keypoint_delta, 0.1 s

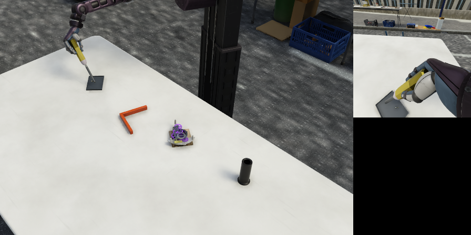R -474 995 1589, 37 81 -46, -88 14 -46, 21, tips 13 12 104, 19 45 105, 5 47 105, -8 36 47, -18 35 42. Base. Camera 1164, 0 66 75, 100 -1 0

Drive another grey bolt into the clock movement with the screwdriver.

R499491486486509505513503514t501512498i499496499m499492496r500500500l500499501 B500500500
